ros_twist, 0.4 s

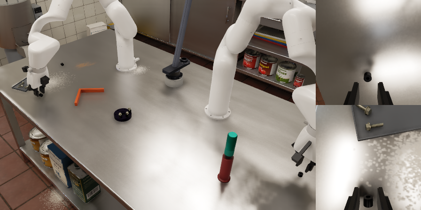R 580 -420 37, 5 -29 -96, -99 -17 0, 28. L 179 778 68, 0 0 -100, -18 -98 0, 29. Camera 1080 887 861, -59 -55 -59, -68 73 0

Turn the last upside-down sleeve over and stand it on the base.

right_twist: {linear: {x: -0.003, y: 0.016, z: -0.002}, angular: {x: -0.67, y: -0.12, z: -0.01}}
right_gripper: {position: 0.028}
left_twist: {linear: {x: 0.000, y: 0.000, z: 0.000}, angular: {x: 0.00, y: 0.00, z: 0.00}}
left_gripper: {position: 0.029}
